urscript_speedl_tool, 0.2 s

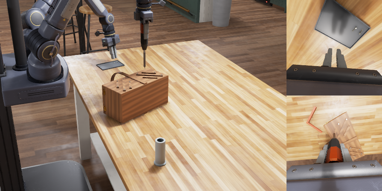R 1 572 1821, 1 100 0, 33 -1 -94, 32. L -179 839 2262, 17 98 -14, 56 2 83, 11. Base. Camera 1673, 0 44 90, 100 1 0

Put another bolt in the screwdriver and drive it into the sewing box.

speedl(in_tool([0.000, 0.000, 0.000, 0.00, 0.00, 0.00]), a=5) # right
rq_move(253) # right
speedl(in_tool([0.078, 0.088, 0.032, 0.01, 0.52, 1.31]), a=5) # left
rq_move(229) # left
set_base([0.000, 0.000, 0.00])
